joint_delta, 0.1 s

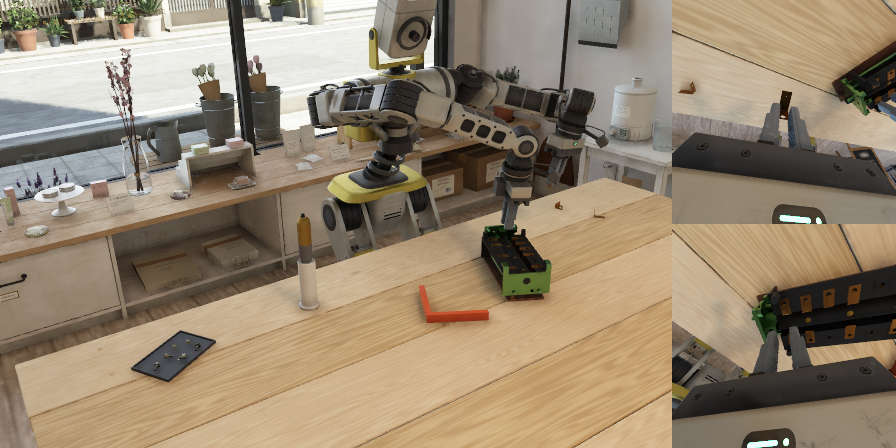R joints 104 -5 -120 70 -57 71 -1, 435 55 115, -14 -1 -99, 89 -44 -12, 17. L joints 47 64 -38 115 -88 103 58, 364 271 156, -11 -22 -97, 25 -95 19, 13. Torso joints 369. Base. Camera 1536 -977 760, -82 42 -40, 48 88 -5

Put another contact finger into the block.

R544590523655488421533505 L556469478509571499736487 T498 B500500500
